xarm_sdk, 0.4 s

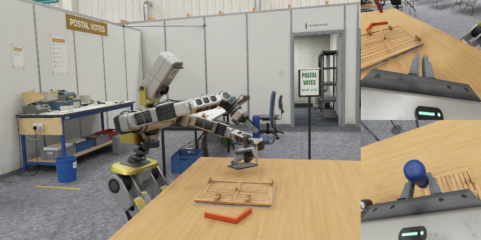R 639 22 269, 70 18 -69, 25 -97 0, 33. L 471 128 80, -25 -92 -31, -91 33 -24, 9. Base. Camera 1326 -1593 529, -56 82 -12, 83 56 -4
right.set_servo_cartesian([638.8, 22.4, 269.2, -180.0, -46.2, 14.5])
right.set_gripper_position(253)
left.set_servo_cartesian([471.1, 128.4, 79.7, -141.6, -67.0, -145.7])
left.set_gripper_position(67)
base.move(0.0, 0.0, 0.0)

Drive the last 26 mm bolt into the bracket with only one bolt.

right.set_servo_cartesian([702.2, 14.9, 246.3, -180.1, -46.6, 14.7])
right.set_gripper_position(182)
left.set_servo_cartesian([459.1, 158.3, 77.5, -146.3, -53.3, -153.1])
left.set_gripper_position(72)
base.move(-0.1, 0.0, 0.0)
